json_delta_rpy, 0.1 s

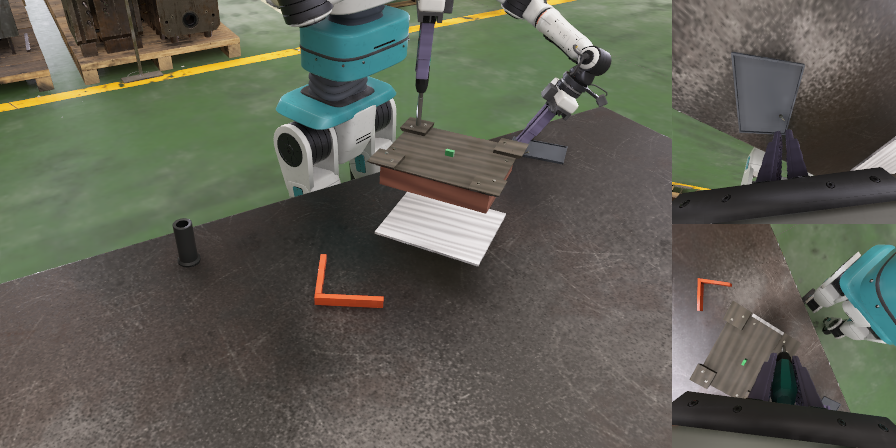R 352 -137 327, -2 -1 -100, -63 78 0, 27. L 434 242 44, -40 -31 -86, 60 -80 1, 8. Base. Camera 1045 -1125 802, -56 58 -59, 72 69 0

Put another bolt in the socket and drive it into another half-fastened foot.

{"right": {"position": {"x": -0.3, "y": -0.4, "z": 0.1}, "grip": 0.00}, "left": {"grip": 0.07}}
